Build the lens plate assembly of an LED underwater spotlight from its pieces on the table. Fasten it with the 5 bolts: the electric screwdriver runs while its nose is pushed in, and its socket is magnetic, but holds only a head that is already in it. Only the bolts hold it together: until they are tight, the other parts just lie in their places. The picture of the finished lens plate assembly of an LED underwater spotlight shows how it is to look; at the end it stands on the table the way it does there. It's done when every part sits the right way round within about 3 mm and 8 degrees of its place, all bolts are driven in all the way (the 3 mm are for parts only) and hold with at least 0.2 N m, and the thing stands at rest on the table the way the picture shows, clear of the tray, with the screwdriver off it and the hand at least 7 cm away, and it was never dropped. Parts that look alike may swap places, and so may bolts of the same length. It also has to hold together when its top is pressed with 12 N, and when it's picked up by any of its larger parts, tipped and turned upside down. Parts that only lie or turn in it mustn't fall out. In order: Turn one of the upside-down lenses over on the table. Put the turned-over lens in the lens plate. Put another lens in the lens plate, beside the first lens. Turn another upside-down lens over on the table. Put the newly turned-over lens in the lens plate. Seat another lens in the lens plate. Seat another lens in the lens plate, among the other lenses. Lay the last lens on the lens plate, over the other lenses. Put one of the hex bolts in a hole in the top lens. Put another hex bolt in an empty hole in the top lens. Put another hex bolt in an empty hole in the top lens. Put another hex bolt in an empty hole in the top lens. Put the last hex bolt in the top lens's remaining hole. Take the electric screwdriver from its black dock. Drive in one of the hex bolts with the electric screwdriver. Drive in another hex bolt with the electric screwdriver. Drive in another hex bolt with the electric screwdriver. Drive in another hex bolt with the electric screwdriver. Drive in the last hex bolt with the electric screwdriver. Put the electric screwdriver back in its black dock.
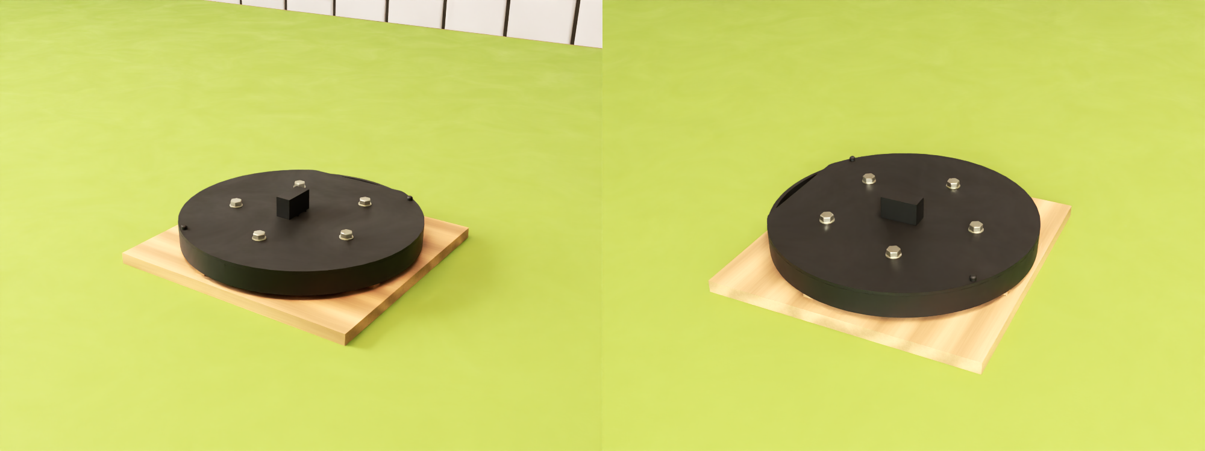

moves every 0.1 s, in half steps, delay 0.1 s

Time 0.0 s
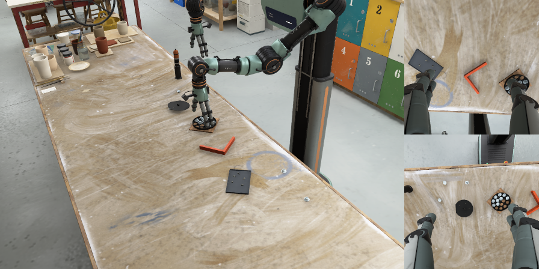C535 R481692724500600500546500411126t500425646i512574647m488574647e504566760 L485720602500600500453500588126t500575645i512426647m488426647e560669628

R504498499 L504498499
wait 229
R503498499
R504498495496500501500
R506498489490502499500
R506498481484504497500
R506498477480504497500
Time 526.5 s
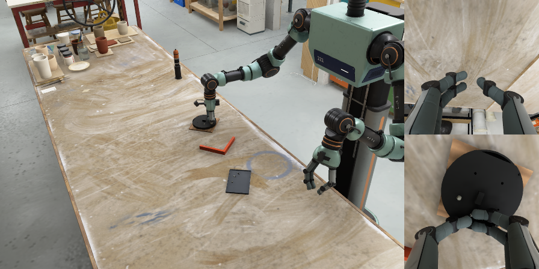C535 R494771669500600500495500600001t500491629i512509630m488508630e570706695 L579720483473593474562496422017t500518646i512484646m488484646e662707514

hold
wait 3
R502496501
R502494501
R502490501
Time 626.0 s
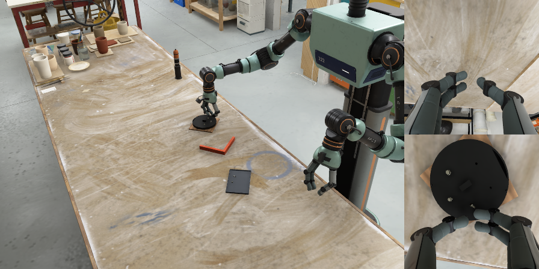C535 R495769681504600496439506579008t500487630i512512630m488512631e569700704 L579720482473593474562496422017t500518646i512484646m488484646e662707512

R505506497499518502500
R504504501500508500500
R502502501
hold
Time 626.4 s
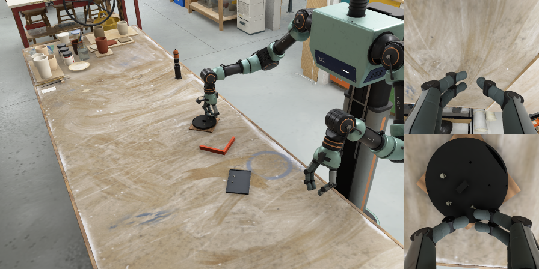C535 R495770681503600495448506586008t500487630i512512630m488512631e570700703 L579720482473593474562496422017t500518646i512484646m488484646e662707512

R502500501
hold
hold
R502500501
hold
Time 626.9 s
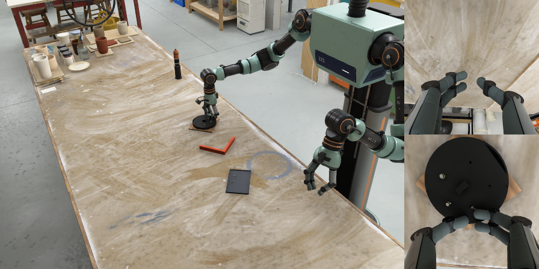C535 R495770681503600495448506585008t500487630i512512630m488512631e570701703 L579720482473593474562496422017t500518646i512484646m488484646e662707512

hold
R502498501
hold
hold
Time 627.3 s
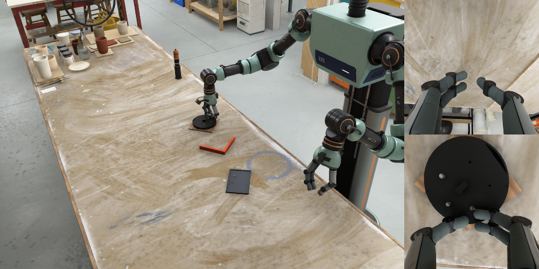C535 R495771681503600495448506585008t500487630i512512630m488512631e570701703 L579720482473593474562496422017t500518646i512484646m488484646e662707512

hold
hold
R504498501
hold
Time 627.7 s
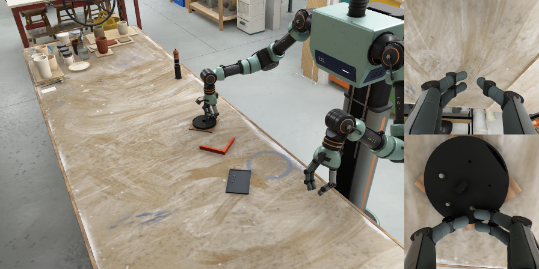C535 R495771681503600495448506585008t500487630i512512630m488512631e570701703 L579720482473593474562496422017t500518646i512484646m488484646e662707512

R501498503
hold
hold
hold
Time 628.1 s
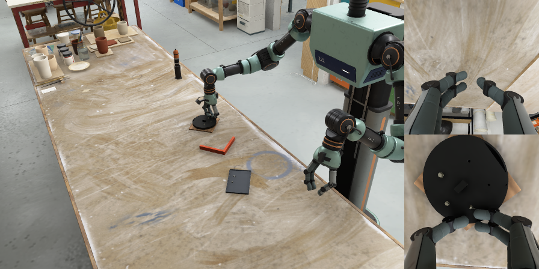C535 R495771681503600495448506585008t500487630i512512630m488512631e570701703 L579720482473593474562496422017t500518646i512484646m488484646e662707512

hold
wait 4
R502498501
R501498503
R503496503
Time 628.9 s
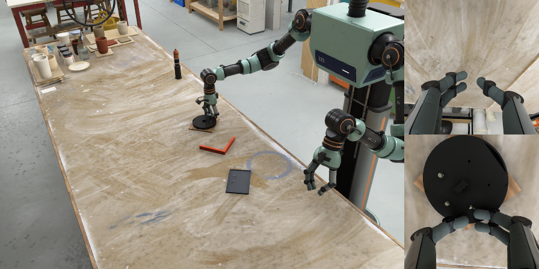C535 R495771681503600495448506585008t500487630i512512630m488512631e570701703 L579720482473593474562496422017t500518646i512484646m488484646e662707512

R503492503
R503490503
R501488503
R502488501
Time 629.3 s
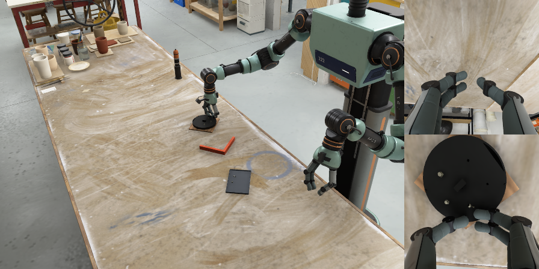C535 R495770682503600495448505585008t500487630i512512630m488512631e570700704 L579720482473593474562496422017t500518646i512484646m488484646e662707512

R501488498
hold
hold
hold
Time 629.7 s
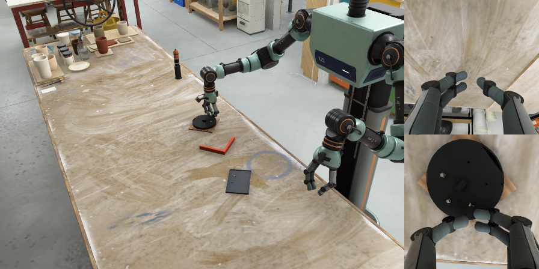C535 R495768682503600495448506585008t500487630i512512630m488512631e570699705 L579720482473593474562496422017t500518646i512484646m488484646e662707512

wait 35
R502498501500490500500
R502498501500476500500
R500500500500470500500
R500504500500470500500
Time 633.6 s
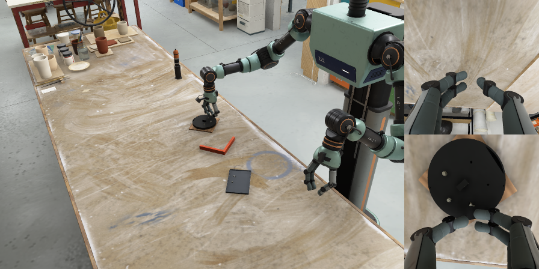C535 R495768682504600496442506581008t500487630i512512630m488512631e570700704 L579720482473593474562496422017t500518646i512484646m488484646e662707512

R500508500499474502500
R500506500
R502504501500496500500
R502502501
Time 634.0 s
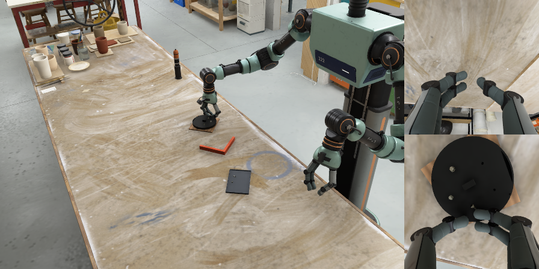C535 R495770682504600496429505570008t500487630i512512630m488512631e569700703 L579720482473593474562496422017t500518646i512484646m488484646e662707512

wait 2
R502498501
hold
R502500501
hold
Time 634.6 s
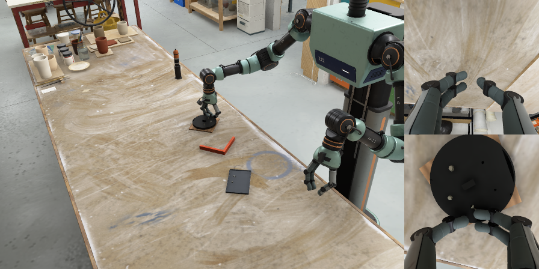C535 R495770682504600496429506570008t500487630i512512630m488512631e569700703 L579720482473593474562496422017t500518646i512484646m488484646e662707512

hold
hold
hold
R502498501
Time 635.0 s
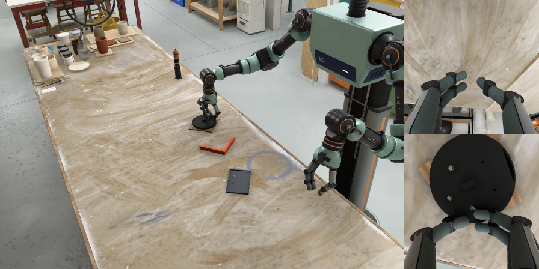C535 R495771682504600496429506570008t500487630i512512630m488512631e569700703 L579720482473593474562496422017t500518646i512484646m488484646e662707512

hold
hold
R501498503
hold
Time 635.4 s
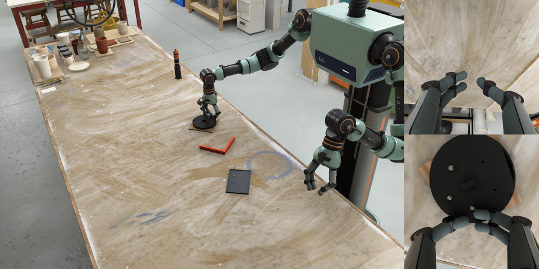C535 R495771682504600496429506570008t500487630i512512630m488512631e569700703 L579720482473593474562496422017t500518646i512484646m488484646e662707512

R500498500
hold
hold
R504498501
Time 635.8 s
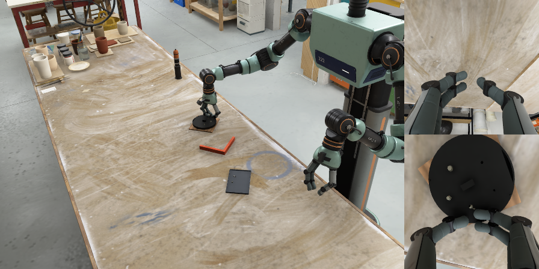C535 R494771682504600496429506570008t500487630i512512630m488512631e569700702 L579720482473593474562496422017t500518646i512484646m488484646e662707512

hold
hold
hold
hold
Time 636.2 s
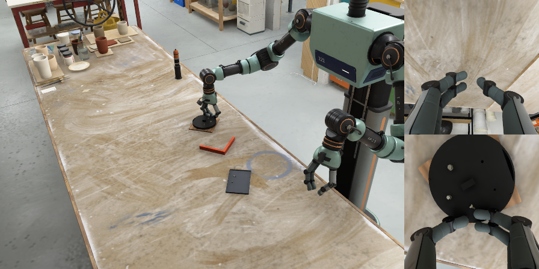C535 R495771682504600496429506570008t500487630i512512630m488512631e569700703 L579720482473593474562496422017t500518646i512484646m488484646e662707512

R501496503
hold
R503496503
R503494503
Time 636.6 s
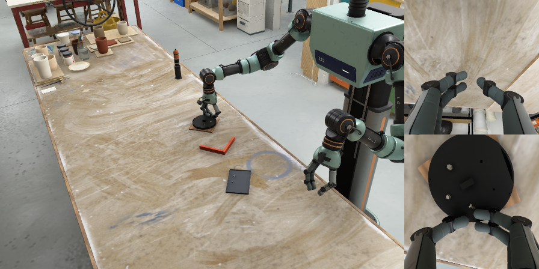C535 R495770683504600496429506570008t500487630i512512630m488512631e569700703 L579720482473593474562496422017t500518646i512484646m488484646e662707512

R501492503
R501490503
R502488501
R503486499
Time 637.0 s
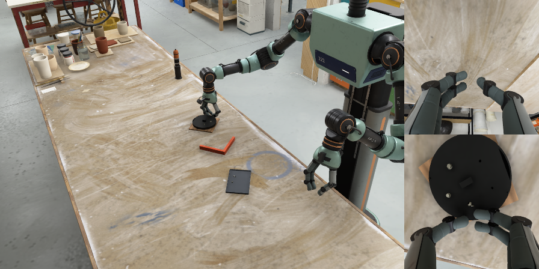C535 R495769683504600496429506570008t500487630i512512630m488512631e569700704 L579720482473593474562496422017t500518646i512484646m488484646e662707512

R503490499
R502494501
hold
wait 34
R499498497500508500500
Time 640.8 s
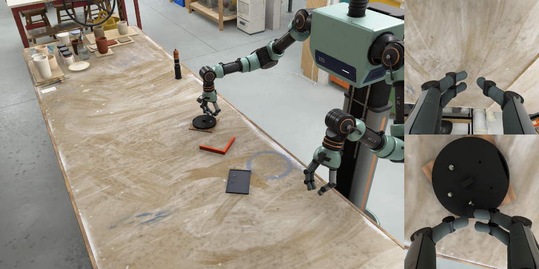C535 R495768683504600496429506570008t500487630i512512630m488512631e569699704 L579720482473593474562496422017t500518646i512484646m488484646e662707512

R494498492500524500500
R489498488500538500500
R488498485500544500500
R490496486499544502500
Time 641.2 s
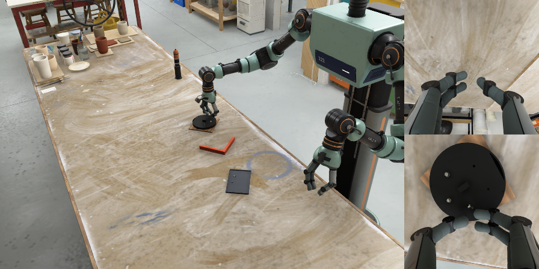C535 R493768682504600496440506580008t500487630i512512630m488512631e568700703 L579720482473593474562496422017t500518646i512484646m488484646e662707512

R490496486499544502500
R491498489500536500500
R496502492500520500500
R501506498
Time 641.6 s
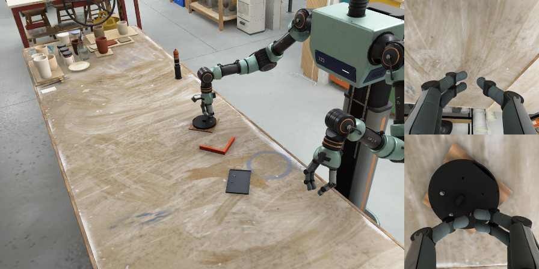C535 R491768679502600494467506594008t500487630i512512630m488512631e567700700 L579720482473593474562496422017t500518646i512484646m488484646e662707512

R500510500
R499508502
R501504504
R502500507
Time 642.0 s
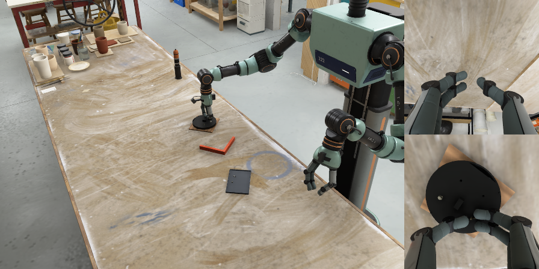C535 R490770678502600494469506595008t500487630i512512630m488512631e566701699 L579720482473593474562496422017t500518646i512484646m488484646e662707512

R502498507
hold
R503496499
R501494496
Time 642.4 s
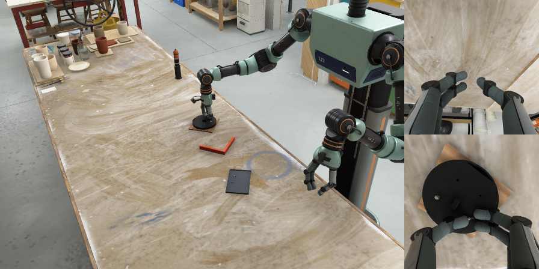C535 R490770679502600494469506595008t500487630i512512630m488512631e566701699 L579720482473593474562496422017t500518646i512484646m488484646e662707512

R501490496
R510488501
R527490509
R534494511500488500500
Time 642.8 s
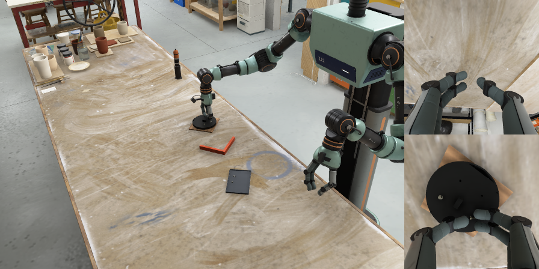C535 R490769679501600495469506595008t500487630i512512630m488512631e567701700 L579720482473593474562496422017t500518646i512484646m488484646e662707512

R522496511500462500500
R507496511500440500500
R499498510500432500500
R499500508500446500500
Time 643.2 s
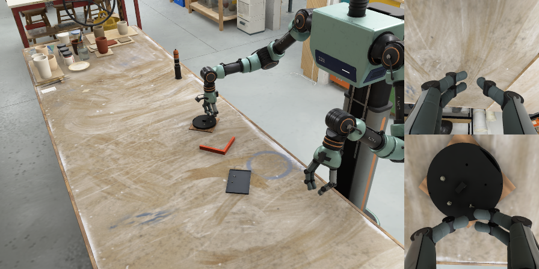C535 R495768681502600495448505585008t500487630i512512630m488512631e570700704 L580720482473593474562496422017t500518646i512484646m488484646e662707512

R501498504500472500500
hold
R502498501500498500500
R503498499
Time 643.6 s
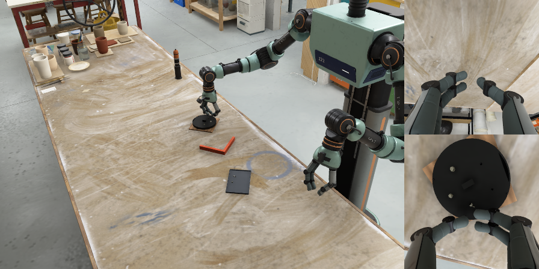C535 R494768682504600496428505569008t500487630i512512630m488512631e569699704 L579720482473593474562496422017t500518646i512484646m488484646e662707512

hold
hold
hold
hold
hold
R502498501
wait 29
R503502499
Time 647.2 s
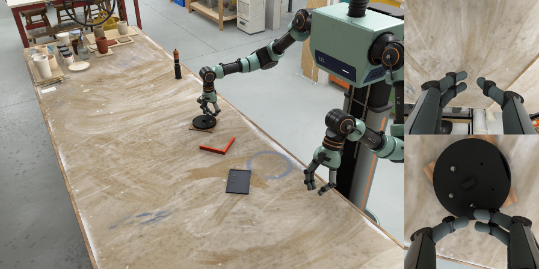C535 R494768682504600496428506569008t500487630i512512630m488512631e569699704 L579720482473593474562496422017t500518646i512484646m488484646e662707512

R503506497
R503508497
R502506501
hold
